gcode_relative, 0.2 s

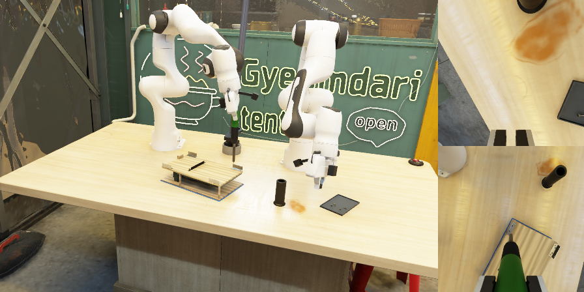R 363 103 306, -4 24 -97, 98 18 1, 30. L 530 467 128, 30 -3 -95, -89 35 -29, 9. Camera 1814 462 717, -90 -27 -34, -29 96 3

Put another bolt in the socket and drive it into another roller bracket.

T1 G91 G1 X-1.0 Y-0.4 Z-1.7 A0.0 B0.0 C0.0 S0.0
T2 G91 G1 X-24.0 Y35.7 Z-12.0 A5.9 B2.2 C-3.6 S9.7
